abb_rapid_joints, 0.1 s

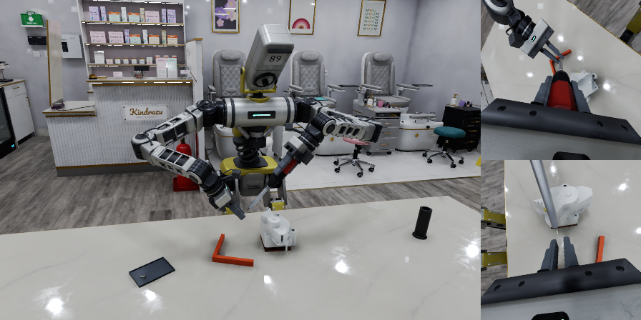R joints 62 56 -72 100 -74 63 -57, 439 -152 123, 0 62 -78, 100 0 0, 12. L joints 83 32 -74 100 -78 67 96, 440 -22 262, 0 -64 -77, -50 66 -55, 33. Torso joints 393. Base. Camera 1327 -342 645, -92 19 -34, 20 98 1
T_ROB_R: MoveAbsJ [62.1,56.2,-72.1,100.1,-74.2,63.0,-56.7], vmax, fine, tool0;
T_ROB_R: g_MoveTo 12.4;
T_ROB_L: MoveAbsJ [82.5,31.6,-73.7,100.1,-78.2,66.5,95.5], vmax, fine, tool0;
T_ROB_L: g_MoveTo 33.4;
Set_torso [392.9];
Set_base [0.0,0.0,0.0];

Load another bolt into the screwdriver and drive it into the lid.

T_ROB_R: MoveAbsJ [63.1,58.0,-71.0,100.5,-72.6,64.8,-57.2], vmax, fine, tool0;
T_ROB_R: g_MoveTo 10.0;
T_ROB_L: MoveAbsJ [84.9,32.3,-72.8,100.2,-76.7,69.3,95.5], vmax, fine, tool0;
T_ROB_L: g_MoveTo 23.4;
